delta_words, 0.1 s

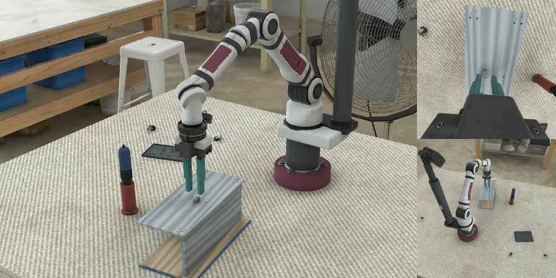R -57 725 1332, 0 100 1, -87 -1 49, 22. Camera 887, -1 41 91, 100 3 0

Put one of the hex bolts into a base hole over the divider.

R left 12 up 12 away 29 tipaway 4 ccw 1 open 3
